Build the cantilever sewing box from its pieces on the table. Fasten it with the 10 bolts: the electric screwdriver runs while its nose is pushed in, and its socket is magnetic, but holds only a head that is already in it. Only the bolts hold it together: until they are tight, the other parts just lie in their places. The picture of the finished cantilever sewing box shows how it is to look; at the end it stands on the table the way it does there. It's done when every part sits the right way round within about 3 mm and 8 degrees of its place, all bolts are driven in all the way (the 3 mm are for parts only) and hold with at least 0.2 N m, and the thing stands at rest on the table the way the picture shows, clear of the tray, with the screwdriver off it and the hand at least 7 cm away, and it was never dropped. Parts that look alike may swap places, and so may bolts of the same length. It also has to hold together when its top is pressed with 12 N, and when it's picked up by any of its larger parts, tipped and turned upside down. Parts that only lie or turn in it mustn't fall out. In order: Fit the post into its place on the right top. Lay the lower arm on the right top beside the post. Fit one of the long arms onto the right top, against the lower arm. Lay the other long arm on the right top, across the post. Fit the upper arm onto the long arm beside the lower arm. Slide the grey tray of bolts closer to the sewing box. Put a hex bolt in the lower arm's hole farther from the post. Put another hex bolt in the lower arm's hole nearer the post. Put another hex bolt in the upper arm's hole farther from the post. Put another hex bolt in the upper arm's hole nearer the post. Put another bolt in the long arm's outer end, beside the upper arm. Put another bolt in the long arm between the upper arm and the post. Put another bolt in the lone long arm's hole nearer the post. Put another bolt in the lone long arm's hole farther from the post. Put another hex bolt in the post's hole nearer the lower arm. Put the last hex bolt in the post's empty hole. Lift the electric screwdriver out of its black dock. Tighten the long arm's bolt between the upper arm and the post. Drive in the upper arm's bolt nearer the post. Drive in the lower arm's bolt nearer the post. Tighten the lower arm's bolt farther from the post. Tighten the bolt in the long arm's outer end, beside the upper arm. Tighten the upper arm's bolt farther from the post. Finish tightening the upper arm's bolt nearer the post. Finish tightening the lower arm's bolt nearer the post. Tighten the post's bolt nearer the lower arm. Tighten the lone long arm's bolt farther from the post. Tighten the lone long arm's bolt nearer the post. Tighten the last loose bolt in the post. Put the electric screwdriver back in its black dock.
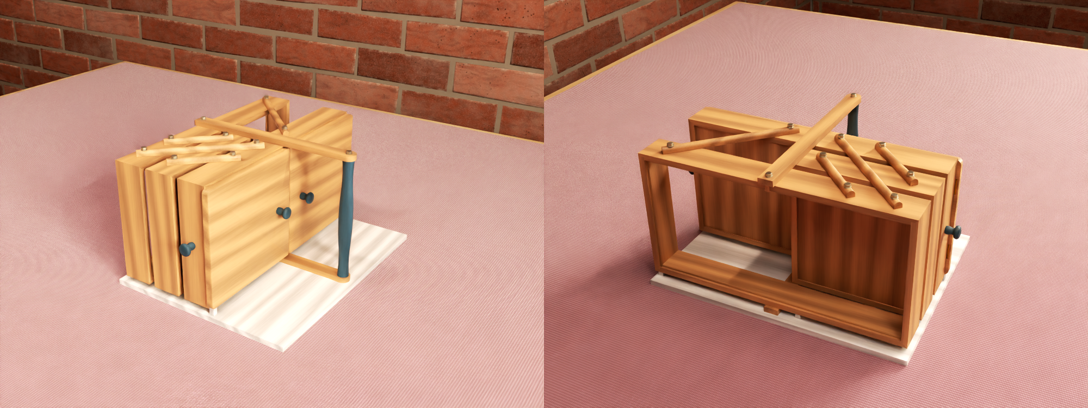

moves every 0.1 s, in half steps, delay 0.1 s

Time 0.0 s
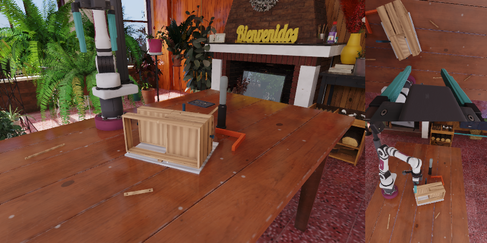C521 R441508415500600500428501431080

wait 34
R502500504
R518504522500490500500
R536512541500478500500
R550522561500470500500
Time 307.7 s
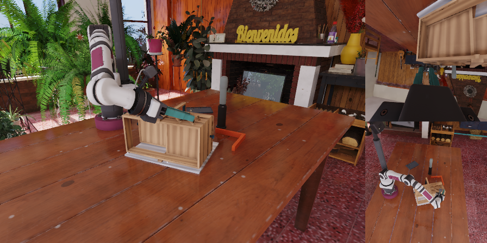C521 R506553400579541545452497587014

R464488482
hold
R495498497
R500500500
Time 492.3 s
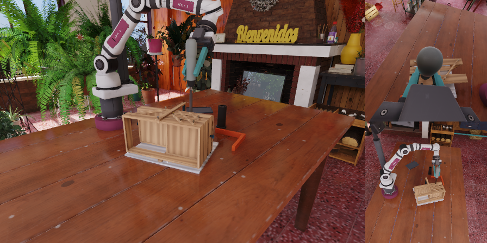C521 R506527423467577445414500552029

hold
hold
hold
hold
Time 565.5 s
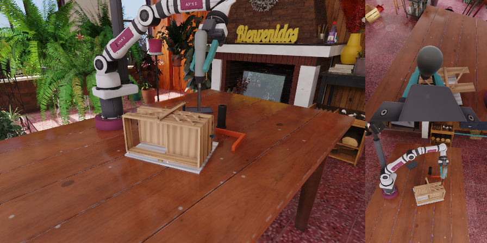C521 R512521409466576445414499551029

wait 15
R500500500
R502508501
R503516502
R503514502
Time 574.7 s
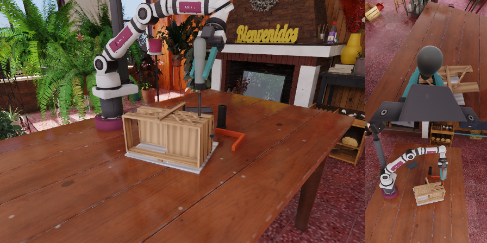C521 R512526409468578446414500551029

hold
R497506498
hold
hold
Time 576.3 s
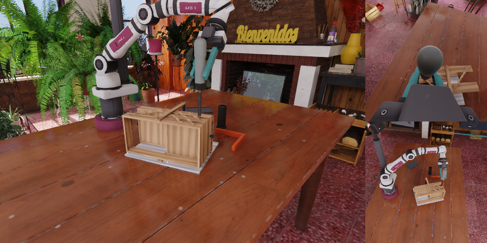C521 R512526409467577445414500551029

hold
hold
hold
hold
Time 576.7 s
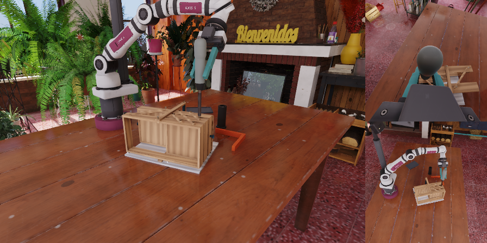C521 R512526409467577445414500551029

hold
hold
hold
hold
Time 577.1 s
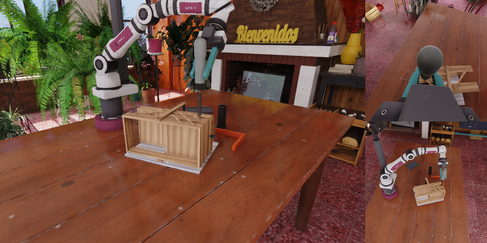C521 R512526409467577445414500551029

hold
hold
hold
hold
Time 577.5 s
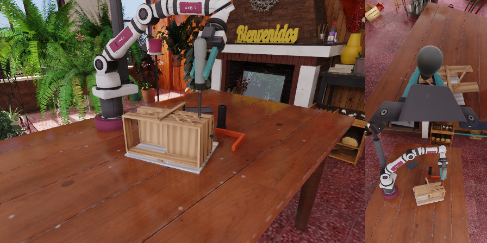C521 R512526409467577445414500551029

hold
hold
hold
hold
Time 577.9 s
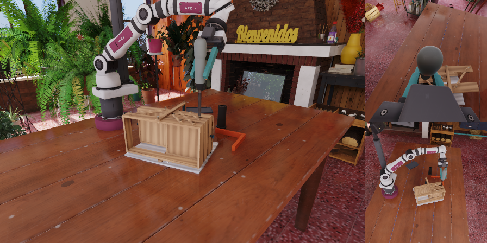C521 R512526409467577445414500551029

hold
hold
hold
hold
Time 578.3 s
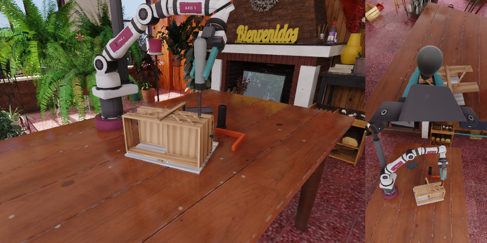C521 R512526409467577445414500551029

hold
hold
hold
hold
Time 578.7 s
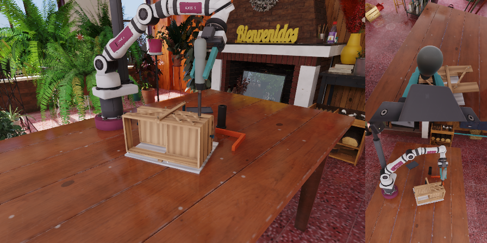C521 R512526409467577445414500551029

hold
hold
hold
hold
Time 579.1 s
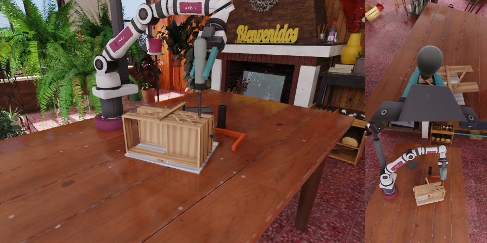C521 R512526409467577445414500551029

hold
hold
hold
hold
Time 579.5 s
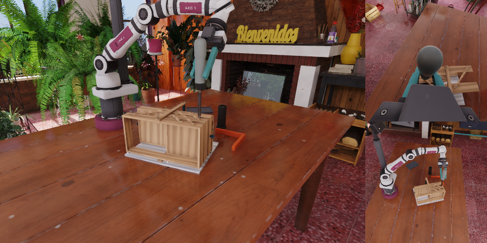C521 R512526409467577445414500551029

hold
hold
hold
hold
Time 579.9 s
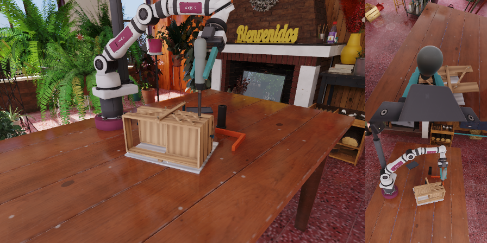C521 R512526409467577445414500551029

hold
hold
hold
hold
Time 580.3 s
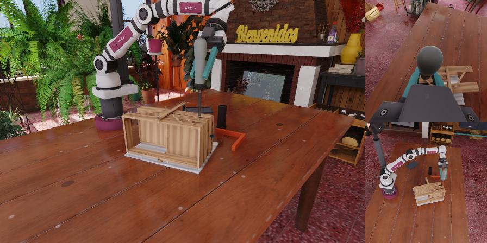C521 R512526409467577445414500551029

hold
hold
hold
hold
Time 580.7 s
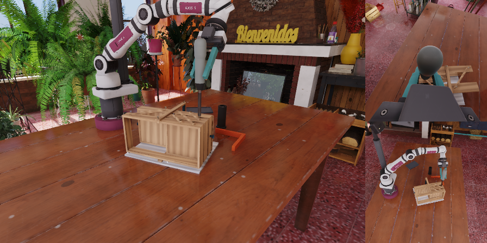C521 R512526409467577445414500551029

hold
hold
hold
hold
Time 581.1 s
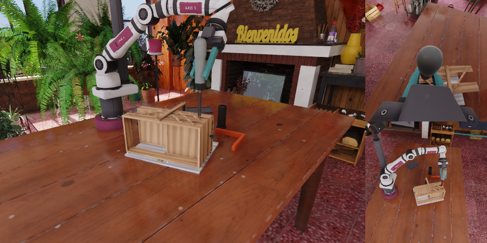C521 R512526409467577445414500551029

hold
hold
hold
hold
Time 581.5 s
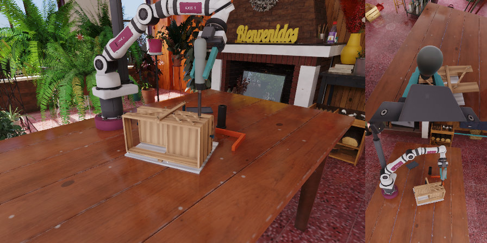C521 R512526409467577445414500551029

hold
hold
hold
hold
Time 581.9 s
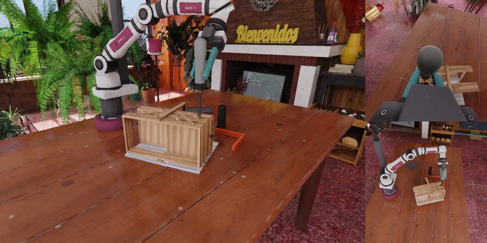C521 R512526409467577445414500551029

hold
hold
hold
hold
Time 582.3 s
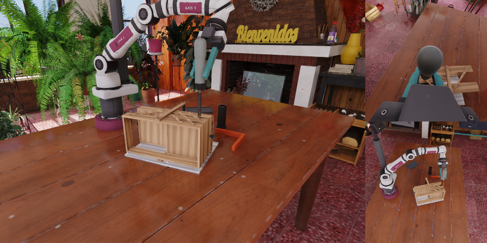C521 R512526409467577445414500551029

R498504499
R498500499
R498498499
R499498497
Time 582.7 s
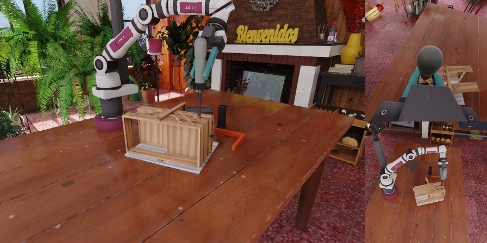C521 R512526409467577445414500551029

R498500499
R498500499
R497500498
hold
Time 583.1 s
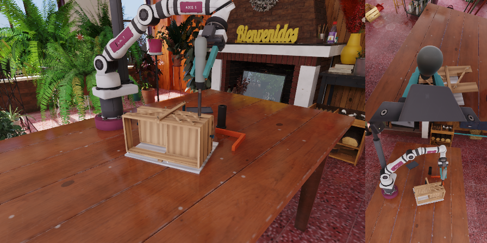C521 R512525409467577445414500551029

R497500498
R497500498
hold
hold
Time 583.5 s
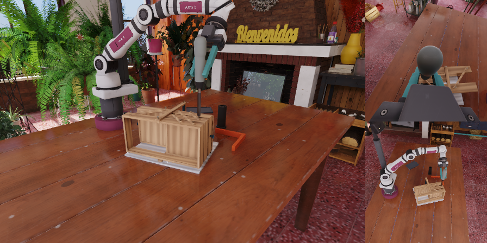C521 R512525409467577445414499551029

hold
R500502500
hold
hold
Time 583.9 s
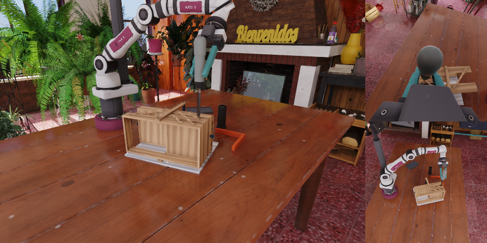C521 R512525409467577445414499551029

hold
hold
hold
hold
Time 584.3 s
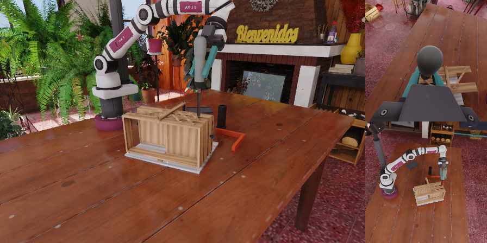C521 R512525409467577445414499551029

hold
hold
hold
hold
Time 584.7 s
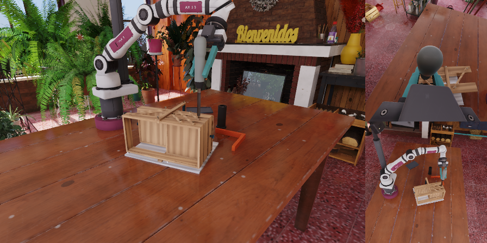C521 R512525409467577445414499551029

hold
hold
hold
hold
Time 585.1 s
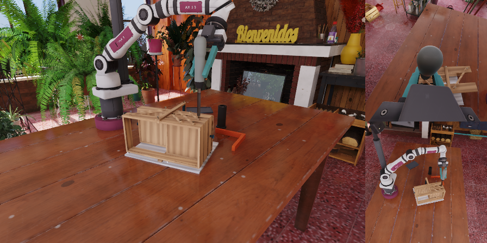C521 R512525409467577445414499551029

hold
hold
hold
hold
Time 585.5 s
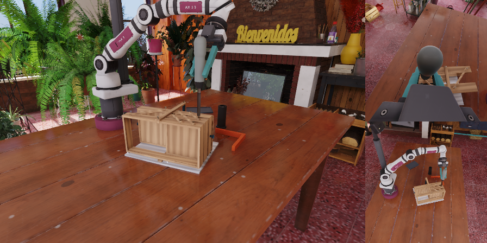C521 R512525409467577445414499551029

hold
hold
hold
hold
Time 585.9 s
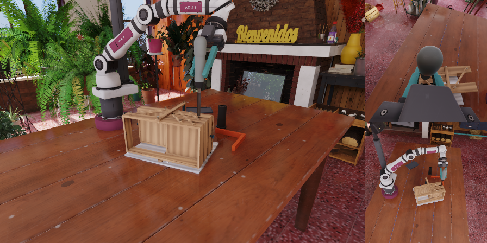C521 R512525409467577445414499551029

hold
hold
hold
hold
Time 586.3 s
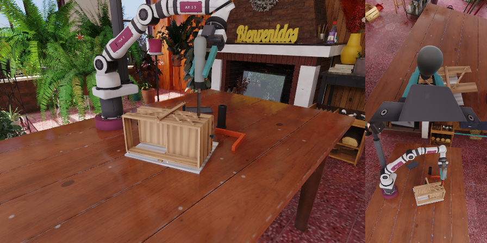C521 R512525409467577445414499551029

hold
hold
hold
hold
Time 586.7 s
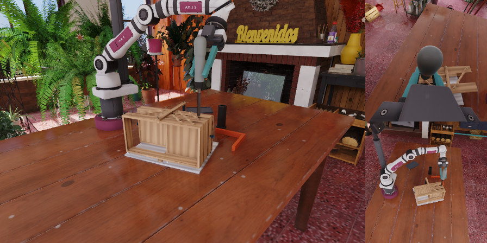C521 R512525409467577445414499551029

hold
hold
hold
hold
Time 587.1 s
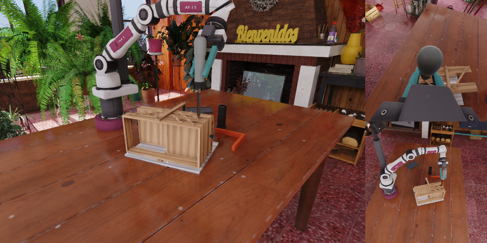C521 R512525409467577445414499551029

hold
hold
hold
hold
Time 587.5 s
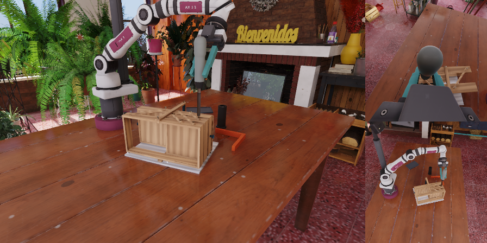C521 R512525409467577445414499551029

hold
hold
hold
hold
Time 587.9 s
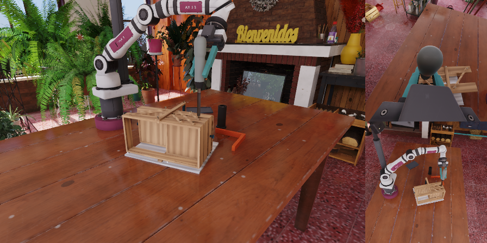C521 R512525409467577445414499551029

hold
R501504498
R501506498
R498506499
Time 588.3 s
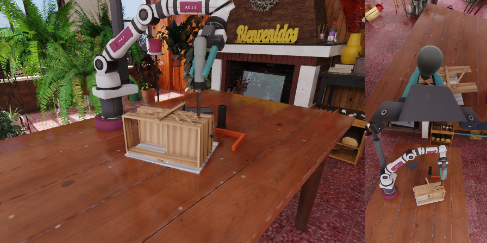C521 R512525409466577445414499551029

R498506499
hold
hold
hold
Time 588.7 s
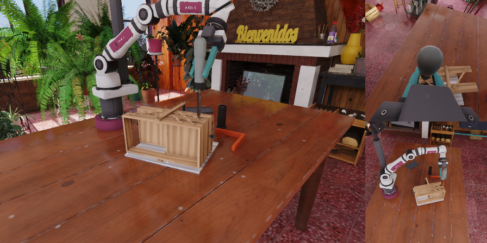C521 R512526409467577445414499551029

hold
R499506497
hold
hold
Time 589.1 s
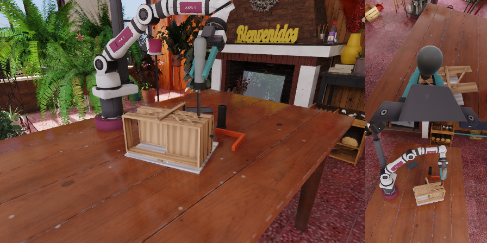C521 R512526409467577445414499551029

hold
hold
hold
R500506500
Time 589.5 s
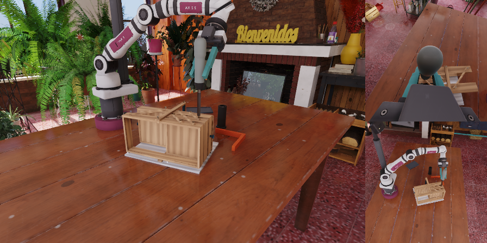C521 R512526409467577445414499551029

hold
hold
hold
hold
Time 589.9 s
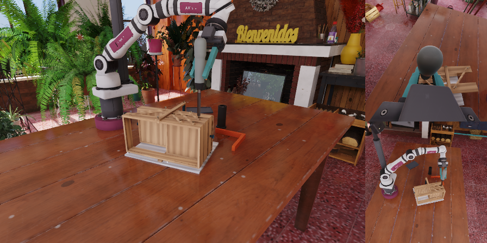C521 R512526409466577445414499551029

hold
hold
hold
hold
